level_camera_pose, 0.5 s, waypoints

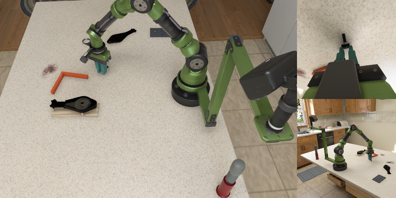R -224 869 905, 0 100 0, 90 1 -44, 16. Camera 891, 0 77 64, 100 0 0
R444717476500600500590501456016

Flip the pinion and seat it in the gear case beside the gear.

R444707475500600500590500457000
